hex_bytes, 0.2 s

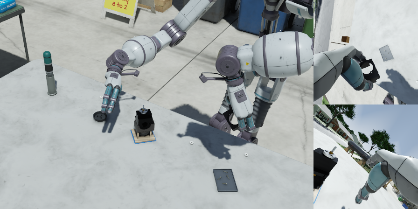R -148 971 1257, -16 77 -61, 0 -62 -78, 119, tips 21 -14 152, 30 130 154, 6 130 154. L 346 850 1089, 21 85 49, -42 -38 83, 71, tips 22 -12 153, 33 -103 155, 8 -104 154. Base. Camera 1112, 3 60 80, 100 -5 0

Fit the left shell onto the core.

80080080080080080000080080080080080080080080080090C90C81386C8319BF868800800800800800800800800800800800800
